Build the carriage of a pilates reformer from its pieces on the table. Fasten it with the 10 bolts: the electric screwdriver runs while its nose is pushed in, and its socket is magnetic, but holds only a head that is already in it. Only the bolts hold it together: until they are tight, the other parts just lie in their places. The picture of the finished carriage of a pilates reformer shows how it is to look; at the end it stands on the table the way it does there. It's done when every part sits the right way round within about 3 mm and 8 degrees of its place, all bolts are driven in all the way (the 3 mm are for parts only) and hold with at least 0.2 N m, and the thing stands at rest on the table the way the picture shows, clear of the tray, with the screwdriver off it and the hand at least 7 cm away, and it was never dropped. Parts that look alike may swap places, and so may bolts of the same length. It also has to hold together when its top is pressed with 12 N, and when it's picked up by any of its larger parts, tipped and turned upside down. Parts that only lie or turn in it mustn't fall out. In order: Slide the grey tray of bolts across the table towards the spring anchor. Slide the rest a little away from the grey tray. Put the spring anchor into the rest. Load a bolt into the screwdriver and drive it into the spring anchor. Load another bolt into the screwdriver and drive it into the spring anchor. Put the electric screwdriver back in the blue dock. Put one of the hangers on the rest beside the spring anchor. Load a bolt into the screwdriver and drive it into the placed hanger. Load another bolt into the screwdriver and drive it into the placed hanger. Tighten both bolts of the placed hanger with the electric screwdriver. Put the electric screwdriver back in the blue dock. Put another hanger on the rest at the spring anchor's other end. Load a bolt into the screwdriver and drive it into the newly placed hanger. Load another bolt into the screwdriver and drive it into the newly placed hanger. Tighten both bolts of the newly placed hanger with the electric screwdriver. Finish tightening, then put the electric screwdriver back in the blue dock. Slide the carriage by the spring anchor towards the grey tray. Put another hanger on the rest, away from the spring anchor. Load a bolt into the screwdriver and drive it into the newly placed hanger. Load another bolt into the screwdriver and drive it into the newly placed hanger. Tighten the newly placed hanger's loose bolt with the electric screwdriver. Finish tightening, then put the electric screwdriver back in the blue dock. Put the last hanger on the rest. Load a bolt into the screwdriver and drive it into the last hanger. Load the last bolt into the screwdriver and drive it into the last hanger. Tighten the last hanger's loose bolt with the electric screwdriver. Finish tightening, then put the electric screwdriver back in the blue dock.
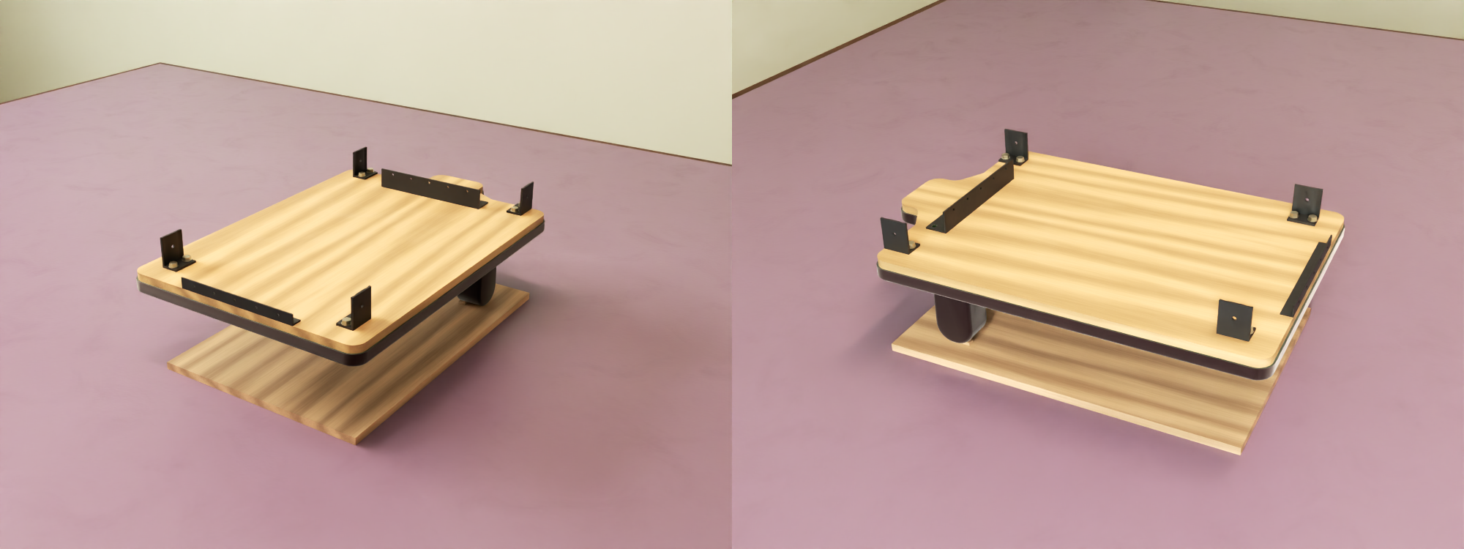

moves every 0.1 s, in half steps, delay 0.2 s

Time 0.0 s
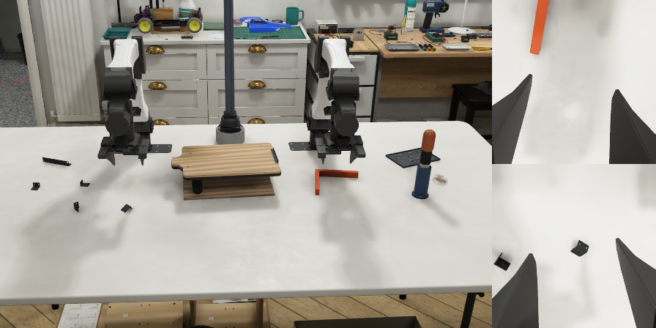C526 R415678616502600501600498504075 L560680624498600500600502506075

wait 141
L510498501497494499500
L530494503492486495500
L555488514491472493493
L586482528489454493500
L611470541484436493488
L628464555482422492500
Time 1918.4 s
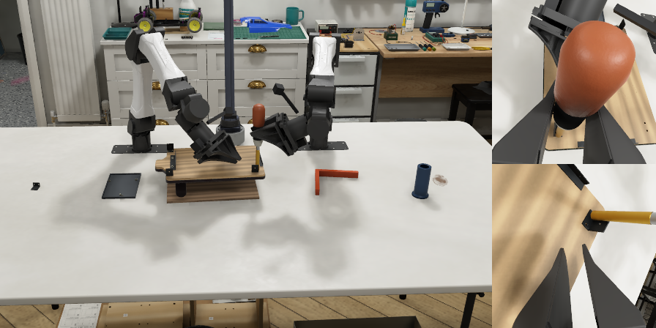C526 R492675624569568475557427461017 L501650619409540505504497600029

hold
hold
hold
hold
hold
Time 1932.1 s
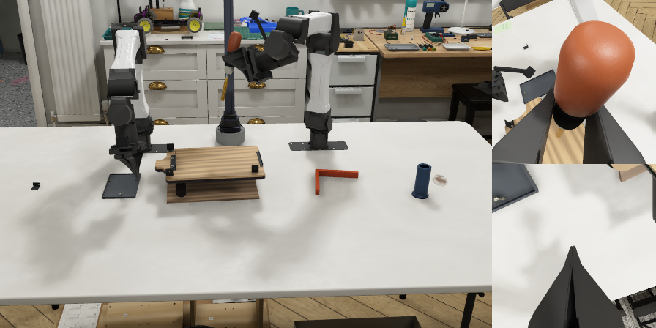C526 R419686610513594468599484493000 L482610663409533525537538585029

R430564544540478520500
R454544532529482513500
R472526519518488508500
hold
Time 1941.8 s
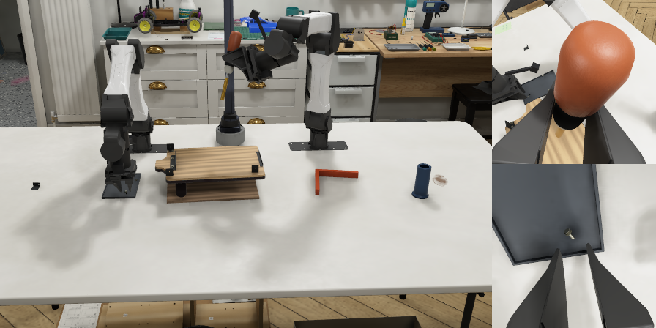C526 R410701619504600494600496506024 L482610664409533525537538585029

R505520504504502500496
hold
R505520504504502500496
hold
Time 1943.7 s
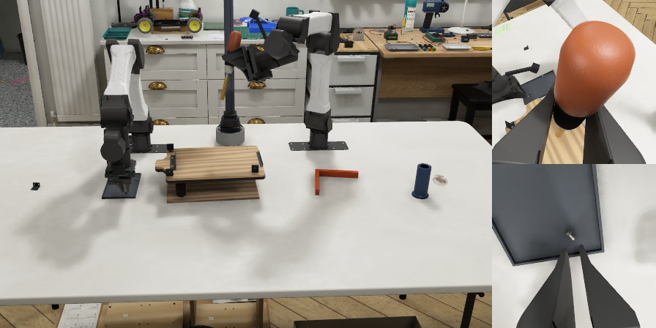C526 R410701619504600494600496506012 L482610664409532525537538585029

R502522503507500500500
R503522505507500500500
R503522505507500500500
R503522505507500500500
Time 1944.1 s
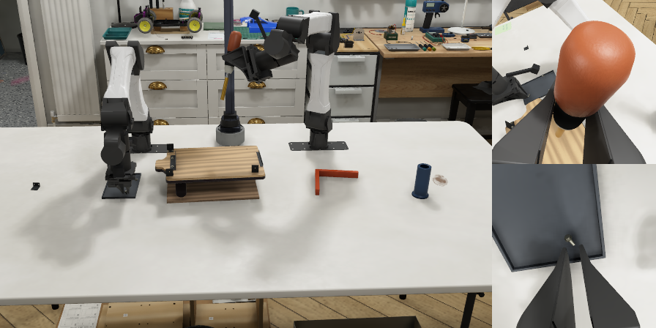C526 R410703620504600496600496506012 L482610664409532525537538585029

R503522505507500500500
hold
R501514502504500500500
R502496496497500499500
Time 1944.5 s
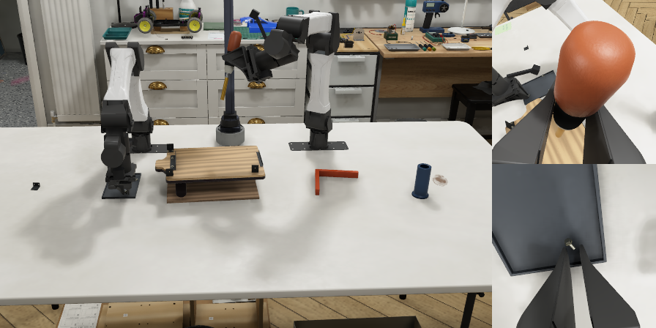C526 R410704620504600498600496506012 L482610664409532525537538585029

R501484495493500500497
R502482492
R502484492493500500497
hold
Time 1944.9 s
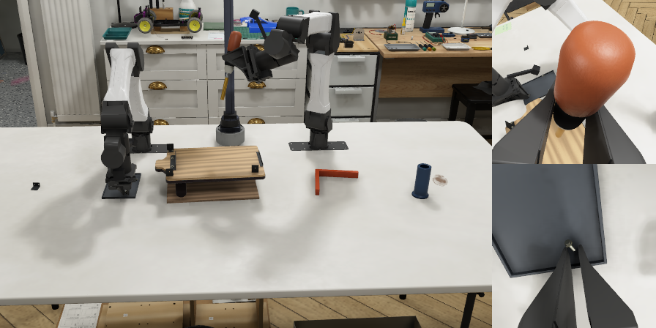C526 R410704620504600498600496506008 L482610664409532525537538585029

hold
R502484496
R502484499496500500500
R501484502
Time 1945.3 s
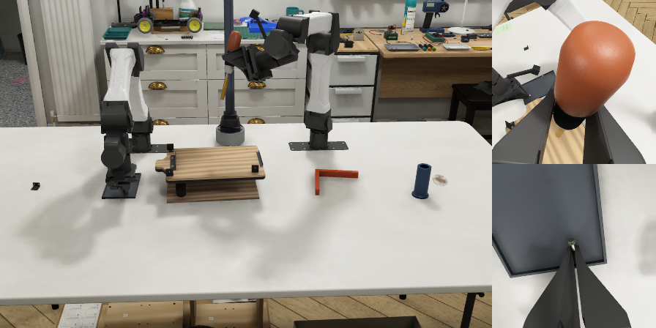C526 R410704620504600498600496506004 L482610664409532525537538585029

R500484504498500501500
R500482507500500500500
R501482509
R501482509
R501484509500500500500
R500496512504500500500
R500512516510500501500
R500518519513500502500
R500522519514500501497
hold
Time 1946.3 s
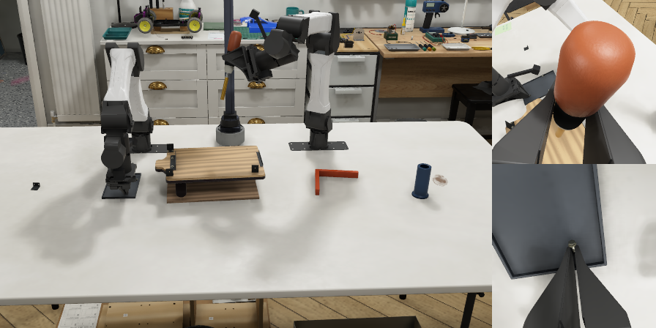C526 R410704621504600499600496506004 L482610664409532525537538585029

hold
hold
hold
R501520513512500500506
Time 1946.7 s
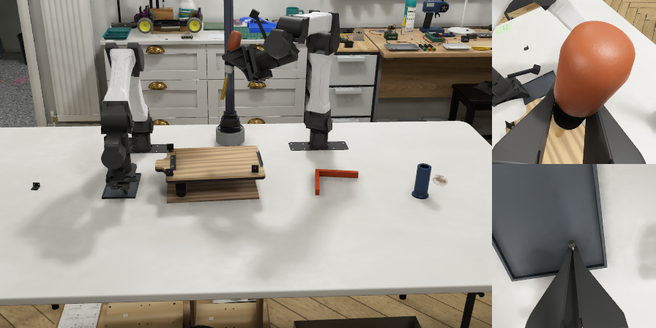C526 R410704622504600501600496506002 L482610664409532525537538585029

hold
hold
hold
hold
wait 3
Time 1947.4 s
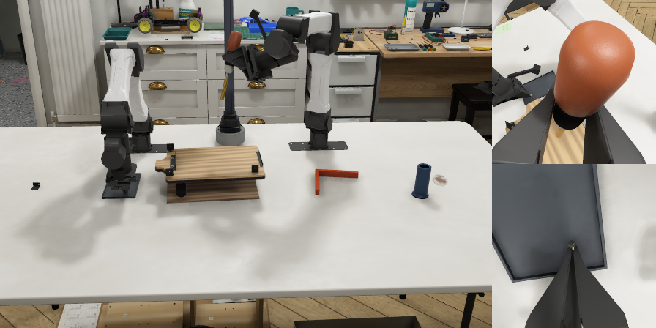C526 R410704622504600501600496506002 L482610664409532525537538585029

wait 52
R501512506507500500500
R509486492496502498500
R519458477483502494500
R531438470475506489500
R547416465469512483500
R573394462465518472500
R596382462463524461500
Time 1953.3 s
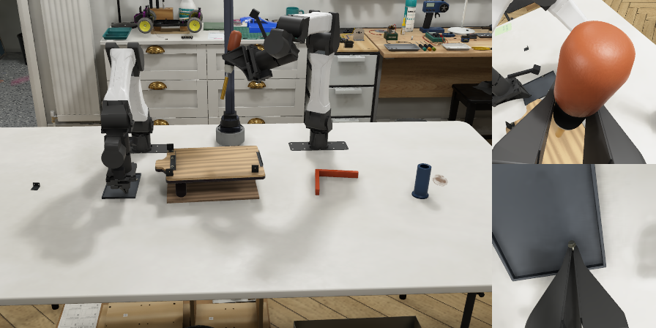C526 R412701621505600497600495505002 L482610664409532525537538585029

R619376469469530451500
R635370480476532440500
R645368490484532433500
R648366503493532430500
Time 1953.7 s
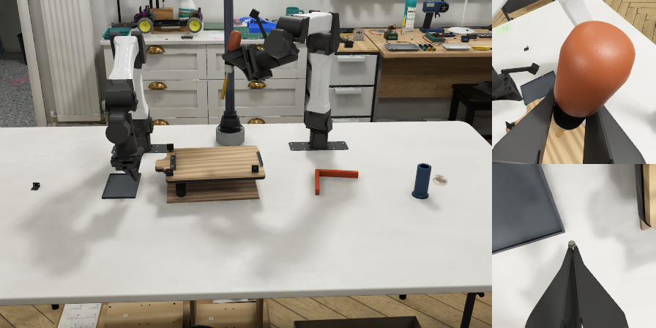C526 R423687617520596482598479496002 L482610664409532525537539585029

R647374524507532426500
R645378544519530426500
R640382559531528423500
R634384569541526424500
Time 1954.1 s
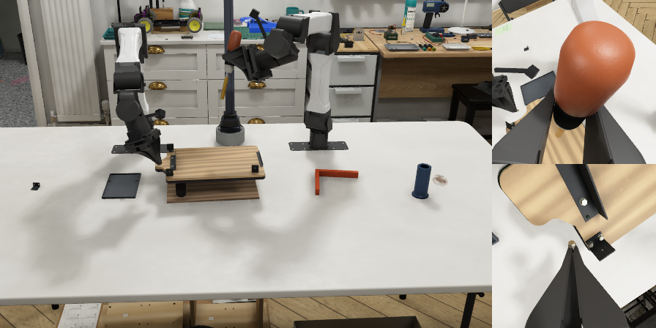C526 R442674619544587478587452484002 L482610664409532525537539585029

R626392579554524426500
R617404587566520431500
R604418589576518436500
R593432587585514443500
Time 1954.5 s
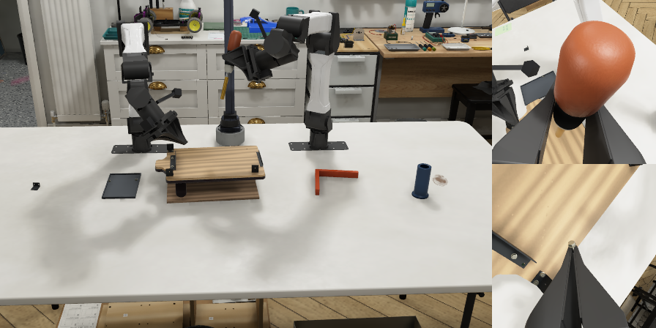C526 R459661627567573486566433466002 L482610664409532525537539585029

R580452580593514449500
R571466572600512457500
R559472565603510462500
R550476554599508467500
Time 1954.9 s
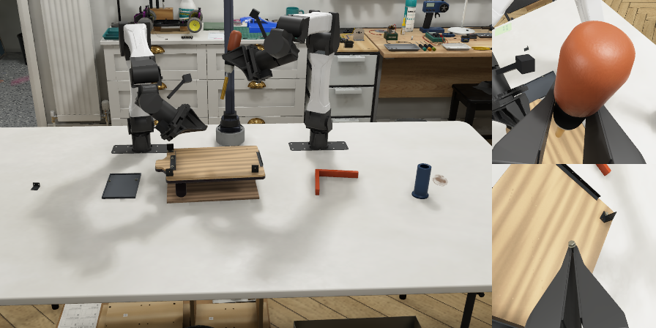C526 R469656637580560504550436442002 L482610664409532525537539585029

R542482543593508473500
R532486534583506479500
R526488524567504484500
R520490514550502487500
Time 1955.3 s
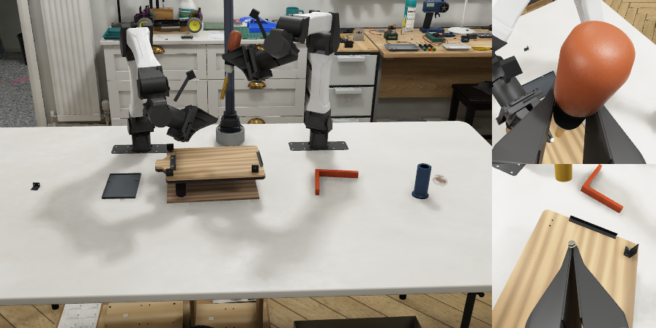C526 R475653645587543522541460418002 L482610664409532525537539585029

R514494508536502490500
R510498506526500494500
hold
hold
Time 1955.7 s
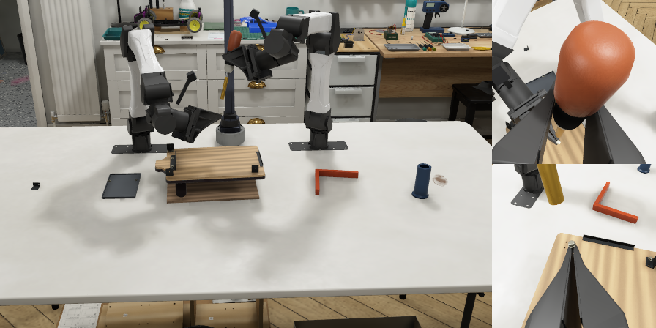C526 R478651647590533529538476411002 L482610664409532525537539585029

hold
R507506503512500497500
hold
hold
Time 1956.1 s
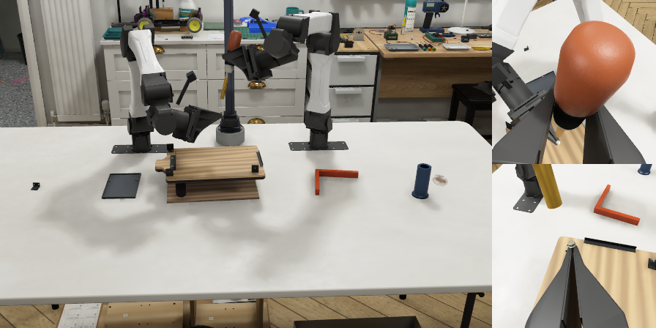C526 R478651647590532529537478410002 L482610664409532525537539584029

hold
hold
hold
hold
hold
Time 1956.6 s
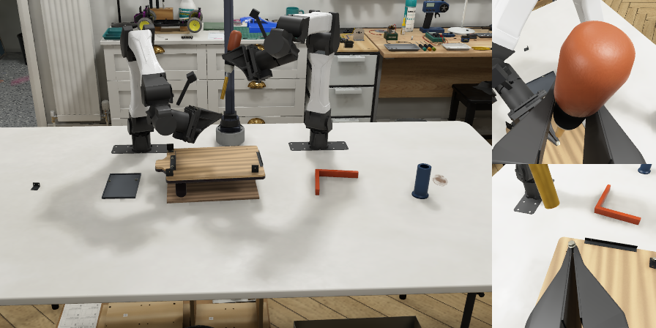C526 R478651647590532530537479409002 L482610664409532525537539584029

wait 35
R504502502503498498500 L508464521495506512500
R503498501499500498500 L501480506498502508500
R500496500 L497486499500500504500
L497490495503498501500
L496492493504496500500
L495494491506494499500
L495492491506494499500
L496492493504496500500
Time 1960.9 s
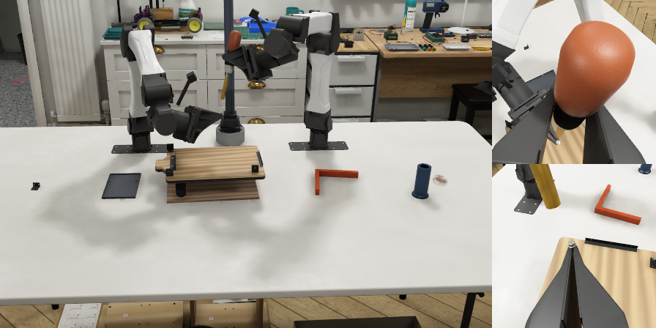C526 R478651647590532529537479409002 L482610663409534524536537586029

L494494490504496500500
L492500486504498500500
L487506482507500500500
L487512478509500499500
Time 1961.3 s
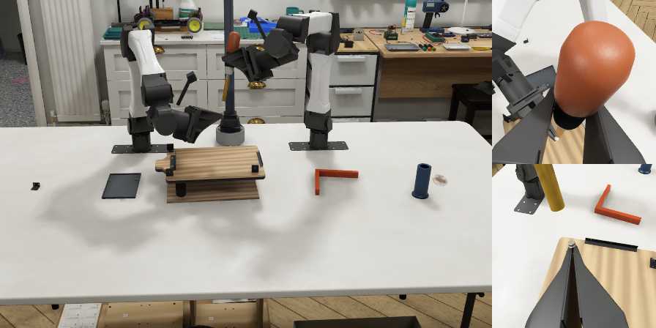C526 R478651647590532529537479409002 L481611662409535523535533587029

L486514476509500499500
L486510480507500500500
L489504486505500501500
L490500487
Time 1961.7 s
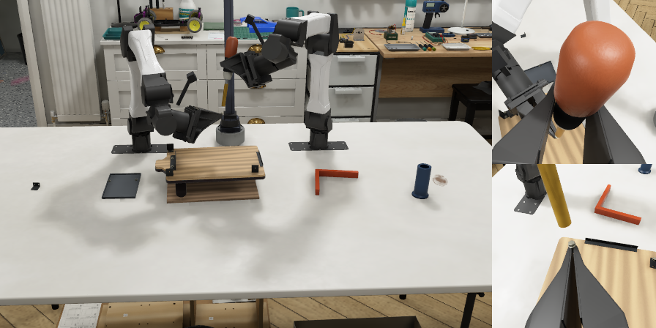C526 R478651647590532529537479409002 L480615659410537524535529589029

hold
L492494491503502505500
hold
hold
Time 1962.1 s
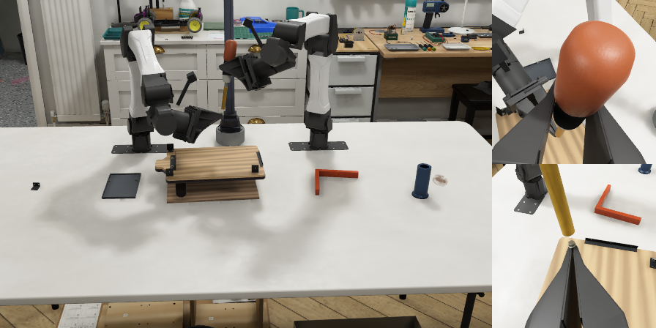C526 R478651647590532529537479409002 L480616659410537524536527589029

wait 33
L496482500
L501470509497506511500
L502462515495508515500
L503460517494508517500
hold
L504460519492510518500
L502460520
hold
hold
hold
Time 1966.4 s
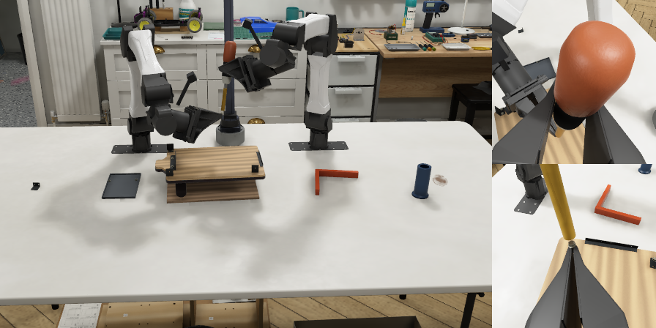C526 R478651647590532529537479409002 L479616658411537525536527589029

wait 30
L499474510497508514500
L495488499501506509500
R502482503499498494500 L490506487502502503500
R504464507500496484500 L488524477502500496500
R503442512502494476500 L488546468503496489500
R503418517503492466500 L487564459500492484500
R502396522504490456500 L487582454499490475500
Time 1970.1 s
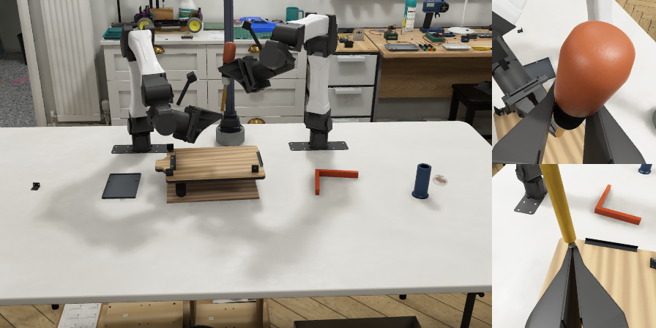C526 R478650647590531530537479409002 L479618658411538525536526590029

R500376528504488449500 L486602445500488469500
R500366531506488443500 L487612443498486466500
R497356534506486440500 L489616442497486464500
R497356534 L491614445497486464500
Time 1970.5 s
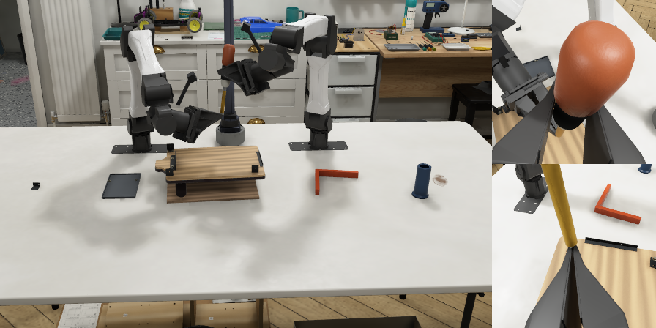C526 R478650647590531530537479409002 L479620656411539525536524590029

R496356537504484440500 L491614445
L492614447497486464500
hold
hold
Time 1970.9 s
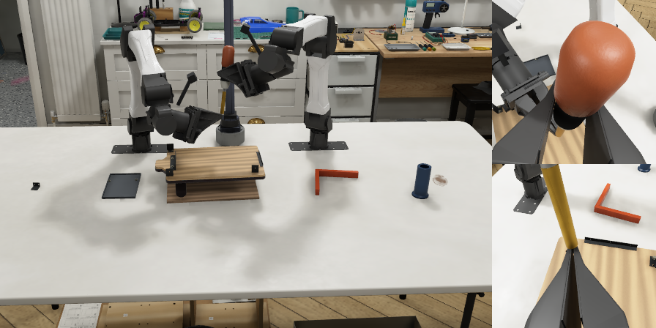C526 R478650647590531529536480409002 L478621656411539525536524590029

R497358534 L491610450
R498382529503488450500 L492578463496490474500
R502414520501492462500 L496538481495494487500
R503446512498494478500 L499504498493498500500
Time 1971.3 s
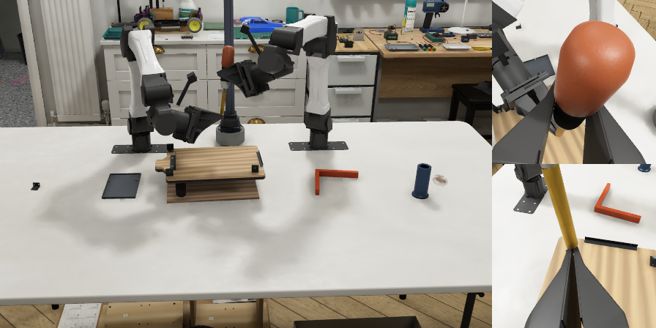C526 R478650647590531530537480409002 L478621656411539525536523590029

R500476504498498492500 L501474513493504509500
R500484504499498494500 L503468517493504511500
L502474515494504510500
R502482503 L503476512
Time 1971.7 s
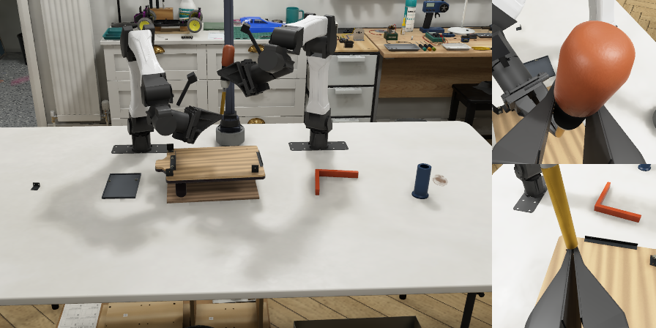C526 R478651647590532529537480409002 L478619657411538526536524590029

L503476512
hold
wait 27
R500480504498498492515
R500480504498498492513
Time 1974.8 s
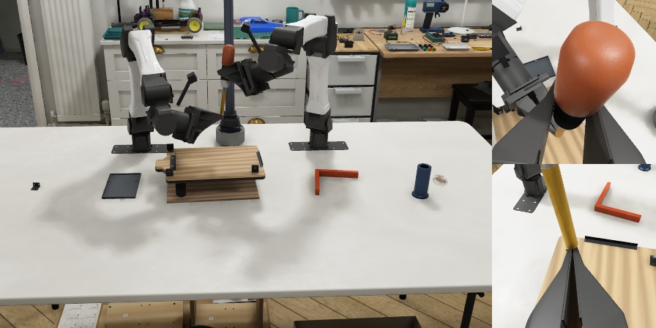C526 R478651647590533529537480409002 L478619657411537526536524590029

hold
hold
R500488500498500497500 L503476512
R493496492499500498500 L503472512495504512500
R486502485499502503500 L501470513
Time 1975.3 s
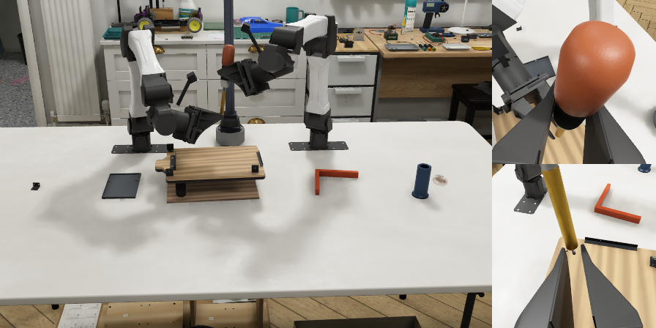C526 R478651647590532529537480409015 L478619657411537526536524590029

R477502481496502505500
R471504478492500507500 L504474507
R469510479484498512500 L507486491498502513500
R479518492470492516500 L513498471501498513500
R492528507451486520500 L523510449503494512500
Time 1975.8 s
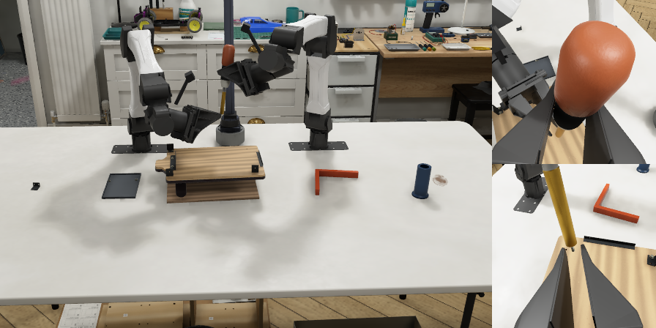C526 R476650645590532528536479409015 L478619657411537526536524590029

R508540509434484523500 L533524422506486510500
R521548499426486528500 L542538403508482509500
R533552481414488528504 L551546393510478508500
R542556461410492528500 L559548391511478510500
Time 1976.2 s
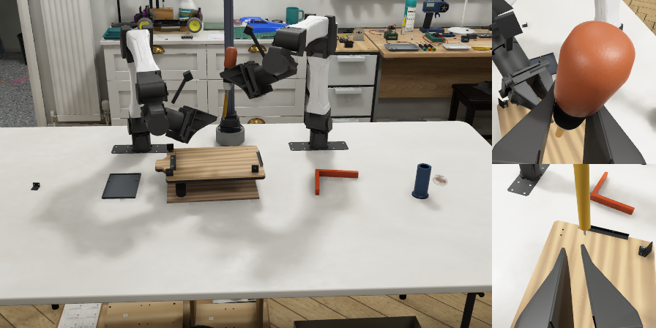C526 R474653645587541526540470413015 L481621651410537522532523592029

R548574436409498531500 L563548395509478511500
R555598416413504533500 L562548405509480511500
R561608403416510531500 L555546421509484511500
R562604396423514527500 L540540442508490514500
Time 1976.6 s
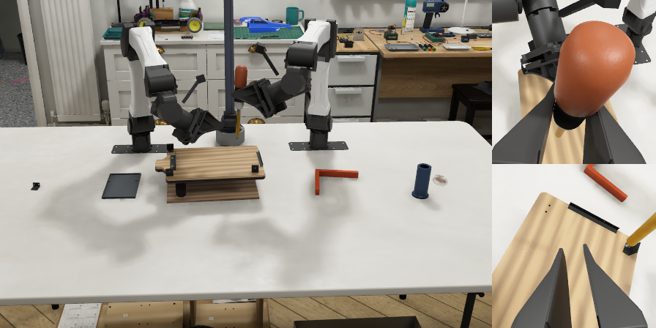C526 R481661642579560512551446433019 L491631633408539509516515597029

R557594396434516523503 L526532461507494512500
R545576408448516519500 L514522476504498511500
R532554428462516514495 L505512485
R518534452475512508500 L499502491497502511500
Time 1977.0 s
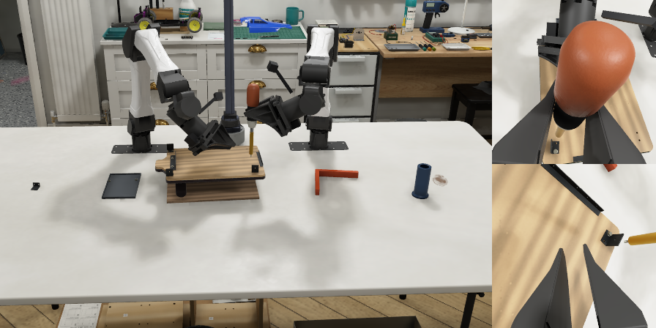C526 R489673632572568489557432453022 L498640624408540504508509599029

R509526469
hold
L500492496
hold
